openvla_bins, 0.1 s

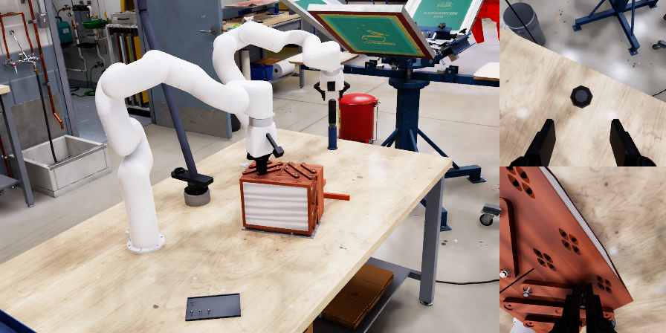R 39 -4 1734, 3 89 45, -82 27 -50, 6. L 364 -314 2313, 15 60 79, 98 1 -19, 62. Camera 907, -7 -92 -39

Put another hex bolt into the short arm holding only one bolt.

128 128 128 134 127 131 16 128 128 128 128 128 128 179
